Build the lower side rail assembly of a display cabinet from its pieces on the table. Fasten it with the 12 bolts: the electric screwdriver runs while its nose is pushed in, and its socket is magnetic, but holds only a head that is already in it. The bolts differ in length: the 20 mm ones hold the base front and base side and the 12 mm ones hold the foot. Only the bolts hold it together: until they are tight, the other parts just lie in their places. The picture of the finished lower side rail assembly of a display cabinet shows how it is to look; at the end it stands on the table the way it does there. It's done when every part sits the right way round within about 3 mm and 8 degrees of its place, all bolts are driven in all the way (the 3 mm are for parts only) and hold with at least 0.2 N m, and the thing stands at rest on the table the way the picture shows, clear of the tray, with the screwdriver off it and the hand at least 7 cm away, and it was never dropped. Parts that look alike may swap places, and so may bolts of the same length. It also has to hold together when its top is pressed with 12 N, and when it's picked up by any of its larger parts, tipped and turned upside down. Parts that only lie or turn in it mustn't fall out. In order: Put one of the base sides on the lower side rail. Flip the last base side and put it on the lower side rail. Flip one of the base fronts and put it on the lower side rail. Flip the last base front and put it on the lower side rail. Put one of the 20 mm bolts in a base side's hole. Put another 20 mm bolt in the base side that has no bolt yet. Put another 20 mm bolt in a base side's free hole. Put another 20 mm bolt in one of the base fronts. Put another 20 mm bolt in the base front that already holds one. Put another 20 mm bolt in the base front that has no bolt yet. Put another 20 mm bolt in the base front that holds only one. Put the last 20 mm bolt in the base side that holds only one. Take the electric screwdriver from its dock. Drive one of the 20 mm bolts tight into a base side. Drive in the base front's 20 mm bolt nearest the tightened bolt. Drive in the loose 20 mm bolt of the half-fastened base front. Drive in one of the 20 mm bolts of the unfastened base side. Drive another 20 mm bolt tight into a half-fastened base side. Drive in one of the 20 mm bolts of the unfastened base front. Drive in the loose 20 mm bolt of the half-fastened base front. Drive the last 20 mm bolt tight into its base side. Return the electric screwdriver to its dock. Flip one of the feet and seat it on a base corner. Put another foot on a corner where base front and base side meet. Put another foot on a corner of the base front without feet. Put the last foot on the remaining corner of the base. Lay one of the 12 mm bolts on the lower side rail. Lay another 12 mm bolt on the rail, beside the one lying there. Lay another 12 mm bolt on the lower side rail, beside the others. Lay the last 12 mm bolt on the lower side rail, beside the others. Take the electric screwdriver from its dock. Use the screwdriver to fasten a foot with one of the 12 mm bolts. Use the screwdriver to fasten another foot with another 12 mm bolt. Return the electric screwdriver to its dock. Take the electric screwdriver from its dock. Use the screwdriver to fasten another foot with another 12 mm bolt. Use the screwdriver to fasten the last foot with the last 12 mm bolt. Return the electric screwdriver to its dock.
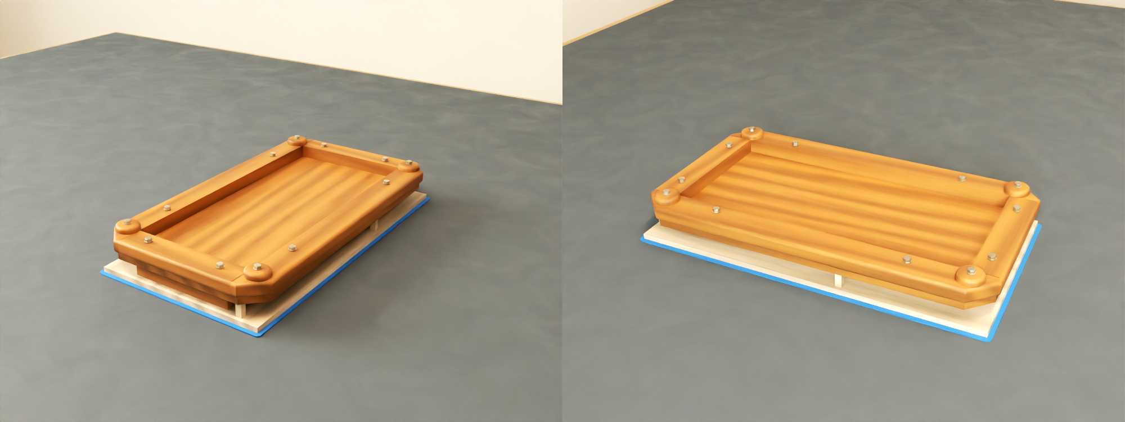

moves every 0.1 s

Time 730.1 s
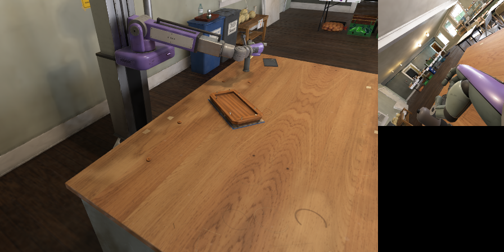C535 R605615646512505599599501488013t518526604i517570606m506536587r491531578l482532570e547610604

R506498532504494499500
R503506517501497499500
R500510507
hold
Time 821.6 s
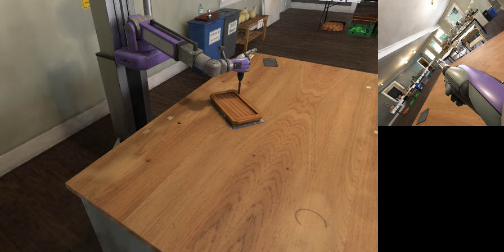C535 R575611573541504591591501459000t566595579i522532568m505531571r490530573l472542577e512607556

hold
hold
hold
hold
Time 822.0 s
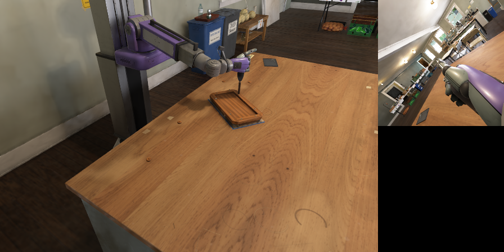C535 R575611573540505591591501459000t566595579i522532568m505531571r490530573l472542577e512607556

R500502500
hold
hold
hold
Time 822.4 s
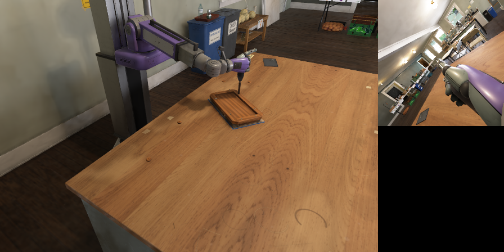C535 R575611573540505591591501459000t566595579i522532568m505531571r490530573l472542577e512607556

hold
R499502500
hold
hold
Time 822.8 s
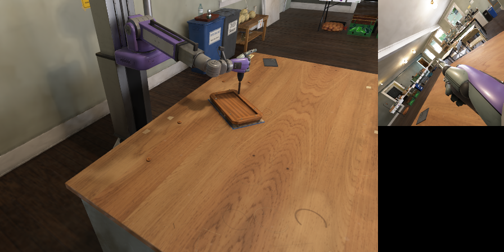C535 R575611573541505591591501459000t566595579i522532568m505531571r490530573l472542577e512608556

hold
hold
R499502500
hold
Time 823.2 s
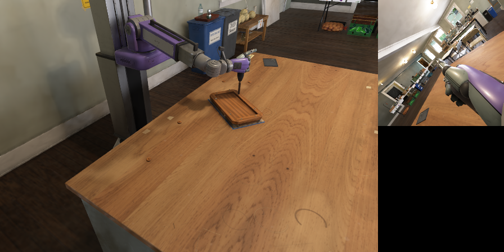C535 R575611573540505591591501459000t566595579i522532568m505531571r490530573l472542577e512608556

hold
hold
R500502500
hold
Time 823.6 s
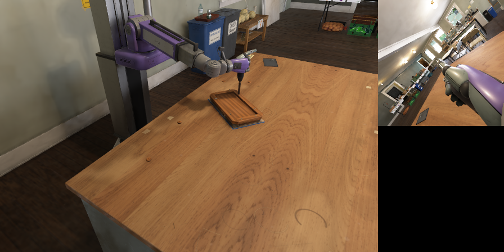C535 R575612573540505591591501459000t566595579i522532568m505531571r490530573l472542577e512608556

hold
hold
hold
R499502500
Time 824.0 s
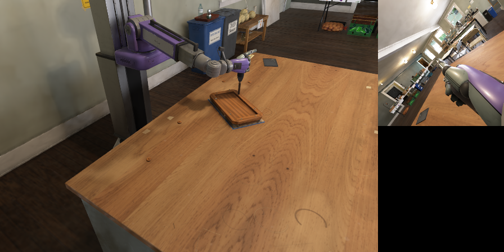C535 R575612573541505591591501459000t566595579i522532568m505531571r490530573l472542577e512608556

hold
hold
hold
hold
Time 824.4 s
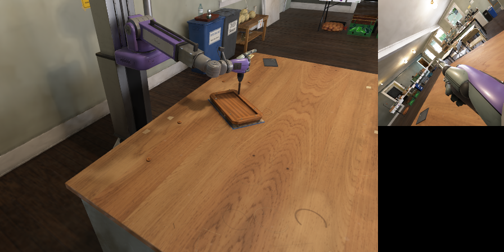C535 R575612574540505591591501460000t566595579i522531568m505530571r490530573l472542577e512608556

R500502500
R500502500501501500500
hold
hold
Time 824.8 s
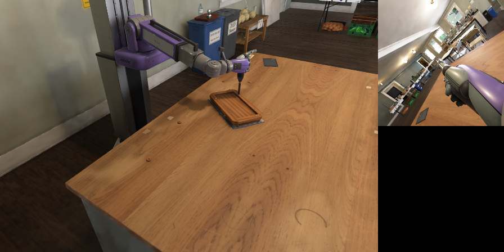C535 R575612574541505591591501459000t566595579i522531568m505531571r490530573l472542577e512608556

hold
R499502500
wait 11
R499502500
hold
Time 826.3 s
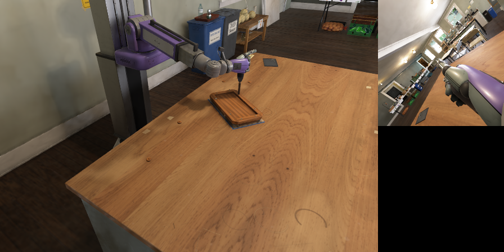C535 R575612574541505591591501459000t566595579i522531568m505531571r490530573l472542577e512608556

hold
hold
hold
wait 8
R500496499
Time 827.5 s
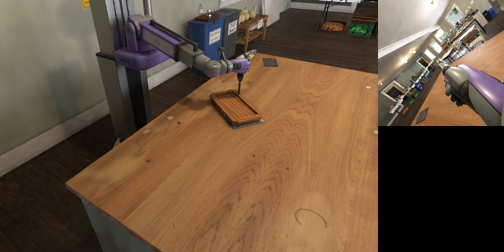C535 R575612574541505591591501459000t566595579i522531568m505531571r490530573l472542577e512608556

R499488500
R492483506501498500500
R482481515501494500500
R474486523500491500500
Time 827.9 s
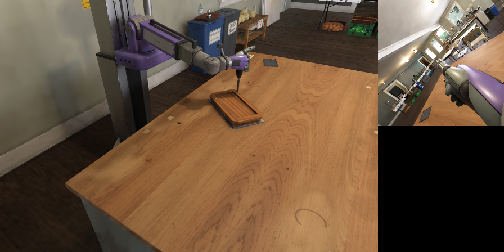C535 R572607576537504593593501462000t566595579i522531568m505531571r490530573l472542577e510604558

R471493526500489500500
R475500521500490500500
R483505513499493500500
R492505506
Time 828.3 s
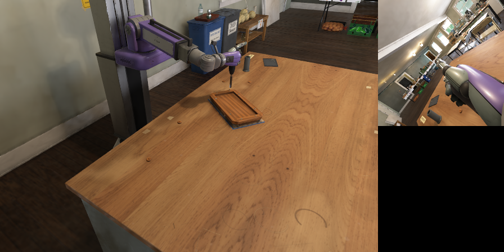C535 R563606585527503596596501473000t566595579i522531568m505531571r490530573l472542577e505603561

hold
R499500501
R499499500
hold
hold
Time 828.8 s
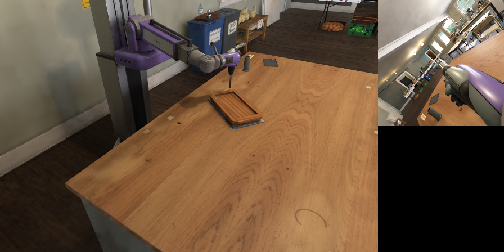C535 R562607586525504597597501475000t566595579i522531568m505531571r490530573l472542577e505604562

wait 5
R498501499
R498504498
R498506498
R498505499
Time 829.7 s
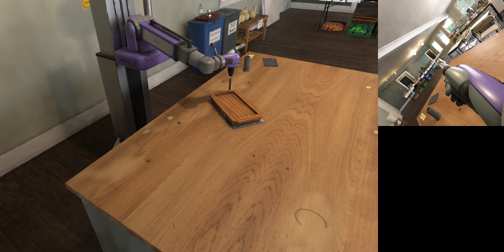C535 R561608585525504597597501475000t566595579i522531568m505531571r490530573l472542577e504605561

R499505500
R499505500
hold
hold
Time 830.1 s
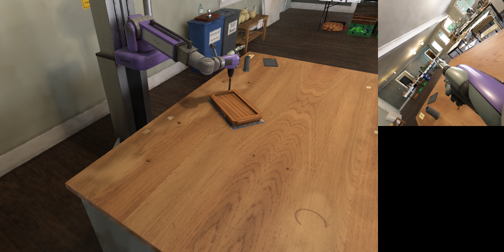C535 R561610585525505597597501475000t566595579i522531568m505531571r490530573l472542577e504606561

hold
hold
R500502500
hold
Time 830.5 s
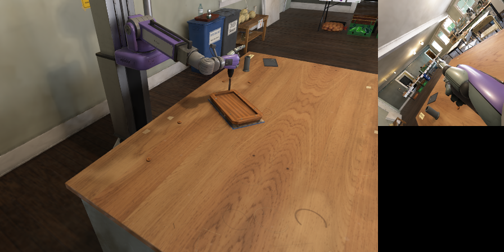C535 R561610585525505597597501475000t566595579i522531568m505531571r490530573l472542577e504606561

hold
hold
hold
R499501500
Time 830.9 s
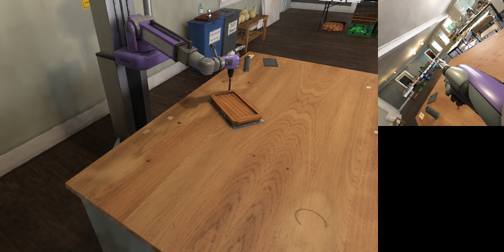C535 R561610585525505597597501475000t566595579i522531568m505531571r490530573l472542577e504606561

hold
hold
R500502501
hold
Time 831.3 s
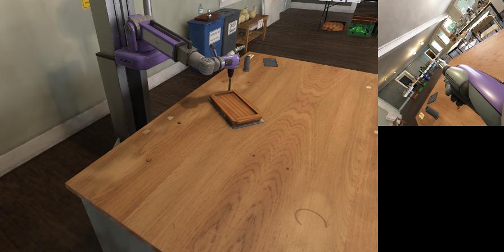C535 R561611585525505597597501475000t566595579i522531568m505531571r490530573l472542577e504607561

R499501501
hold
R499501501
hold
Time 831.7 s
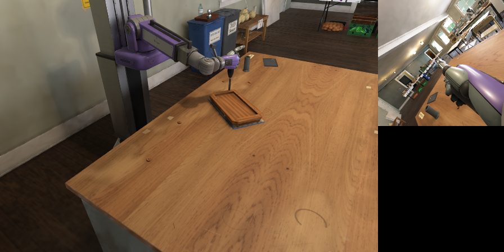C535 R561611586525506597597501475000t566595579i522531568m505531571r490530573l472542577e504606562

R500502501
hold
hold
hold
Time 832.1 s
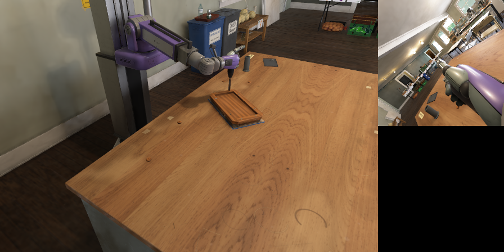C535 R561611586525506597597501475000t566595579i522531568m505531571r490530573l472542577e504607562

R499501500
hold
hold
hold
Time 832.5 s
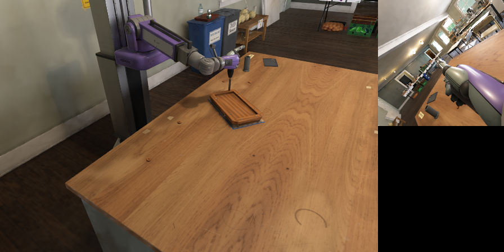C535 R561611586525506597597501475000t566595579i522531568m505531571r490530573l472542577e504607562

R500502500
hold
R499501500
hold
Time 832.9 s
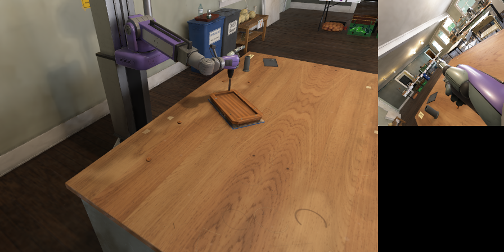C535 R561611586525506597597501475000t566595579i522531568m505531571r490530573l472542577e504607562

hold
R500501500
R500502500
hold
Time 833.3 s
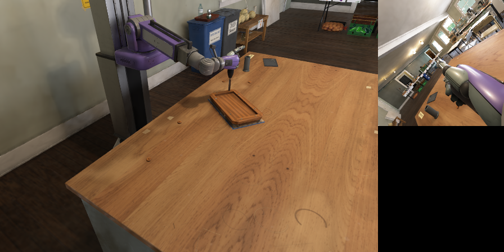C535 R561612586525506597597501475000t566595579i522531568m505531571r490530573l472542577e504607562

hold
hold
hold
hold
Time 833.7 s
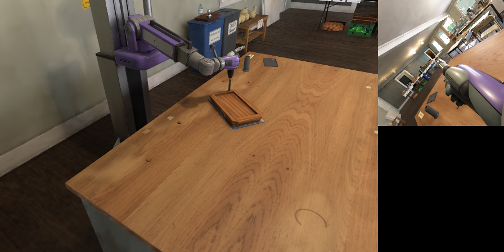C535 R561612586525506597597501475000t566595579i522531568m505531571r490530573l472542577e504607562

hold
R499501500
hold
hold
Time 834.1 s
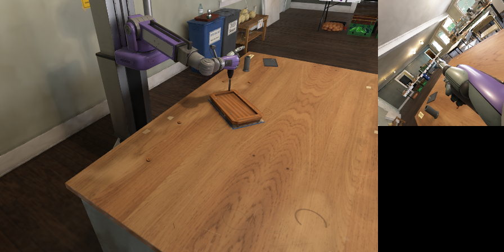C535 R561612586525506597597501475000t566595579i522531568m505531571r490530573l472542577e504607562

R500502500
hold
hold
hold
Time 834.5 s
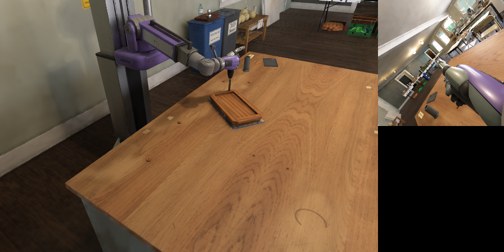C535 R561612586524506597597501475000t566595579i522531568m505530571r490530573l472542577e505607562

Ri500501494
hold
hold
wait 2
R499502500
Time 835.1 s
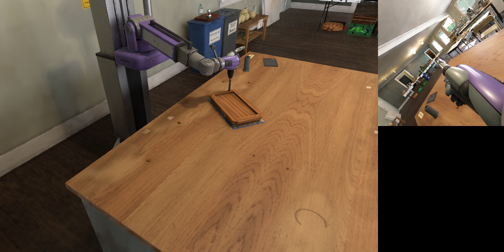C535 R561612586525506597597501475000t566595579i522531568m505531571r490530573l472542577e504607562

hold
hold
hold
hold
R500501500502500500500
hold
hold
hold
hold
hold
R499502500
hold
hold
R500501500
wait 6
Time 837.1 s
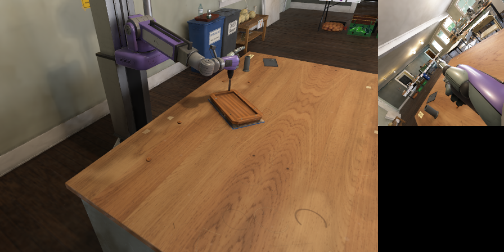C535 R561612586525506597597501475000t566595579i522531568m505531571r490530573l472542577e504608562

R499499500
R499492500
R499482500
R499468500
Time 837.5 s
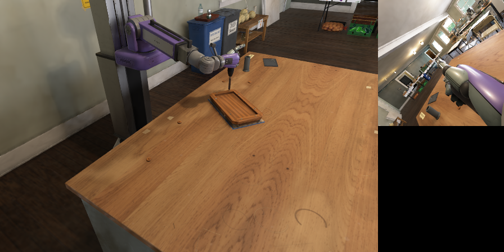C535 R561608586525505597597501475000t566595579i522531568m505531571r490530573l472542577e504605562

R500458503
R504459512
R510467523
R515481534
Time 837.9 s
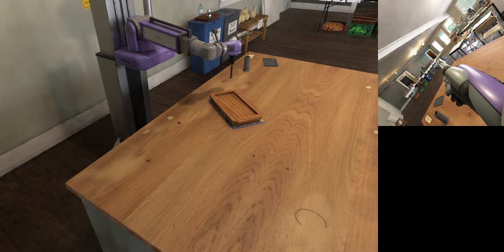C535 R564593592524504597597501475000t566595579i522531568m505531571r490530573l472542577e506593566

R519492542
R520498547
R521499548
R520499548
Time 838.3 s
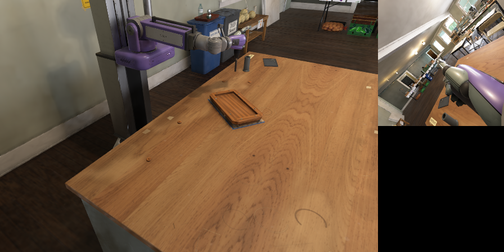C535 R573592611524504597597501476000t566595579i522531568m505531571r490530573l472542577e512592581

R520499548
R520499548
R521499548
R521499548
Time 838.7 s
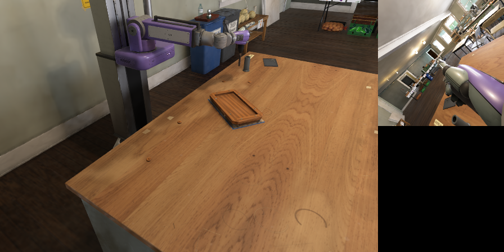C535 R582592631524504597597501476000t566595579i522531568m505531571r490530573l472542577e518592597

R521499548
R521499547
R521499547
R521498547
